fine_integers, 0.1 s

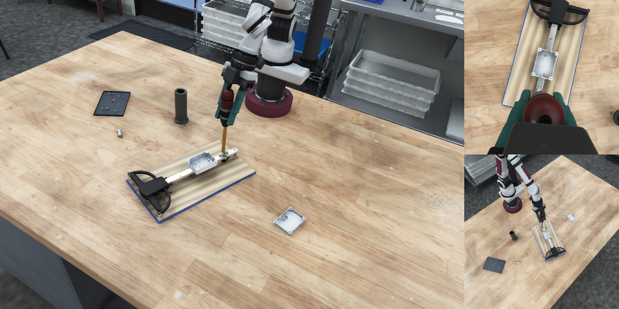R 363 21 920, 35 -8 -93, -22 -98 0, 32. Camera 1030 378 1448, -68 -33 -66, -50 86 8
36349,2130,92024,30302,-3393,5610,3185

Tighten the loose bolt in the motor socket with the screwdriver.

36344,2130,92278,30301,-3392,5618,14
